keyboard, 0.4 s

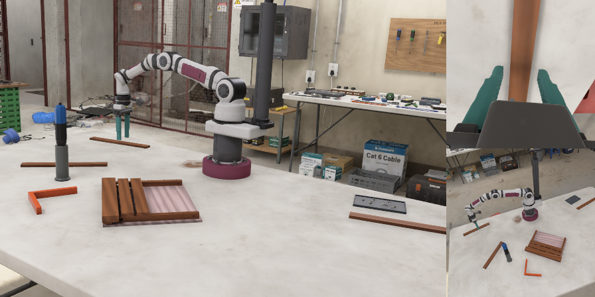R -401 433 1922, 0 100 0, 39 0 92, 46. Camera 468, 1 24 97, 100 -5 0

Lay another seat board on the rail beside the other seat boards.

> d1 f11
